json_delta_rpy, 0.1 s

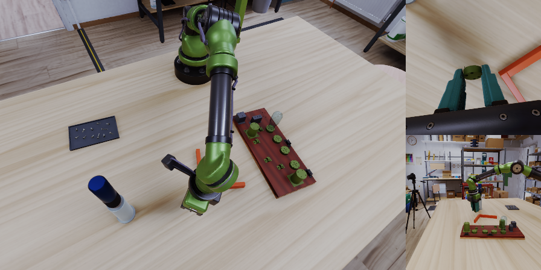R 483 -289 45, -15 -13 -98, -64 77 0, 28. Camera 622 -380 588, -45 34 -83, 52 85 7

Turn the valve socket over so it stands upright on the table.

{"arm": {"position": {"x": -9.0, "y": -5.2, "z": 0.2}, "rotation": {"roll": -4.3, "pitch": 4.7, "yaw": 1.7}, "grip": 0.00}}
